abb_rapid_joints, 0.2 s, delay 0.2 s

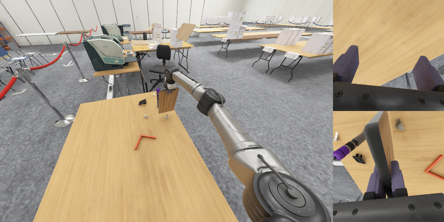R joints 80 57 -64 41 68 -83 -71, 602 -692 1088, 21 -17 -96, -76 58 -27, 13. L joints -26 61 11 143 61 -100 42, 251 371 945, 0 0 -100, 0 100 0, 94. Torso joints 387. Base. Head -56 42. Camera 207 -69 1544, 42 -62 -67, -83 -56 0
T_ROB_R: MoveAbsJ [80.4,57.0,-64.0,41.0,67.5,-82.6,-70.9], vmax, fine, tool0;
T_ROB_R: g_MoveTo 12.8;
T_ROB_L: MoveAbsJ [-25.8,61.4,10.8,143.4,60.8,-100.4,41.6], vmax, fine, tool0;
T_ROB_L: g_MoveTo 94.0;
Set_torso [387.1];
Set_base [0.0,0.0,0.0];
Set_head [-56.1,41.8];

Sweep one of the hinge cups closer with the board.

T_ROB_R: MoveAbsJ [79.2,57.1,-63.8,41.4,67.6,-81.6,-70.5], vmax, fine, tool0;
T_ROB_R: g_MoveTo 0.3;
T_ROB_L: MoveAbsJ [-25.6,61.4,10.6,143.4,60.8,-100.4,41.6], vmax, fine, tool0;
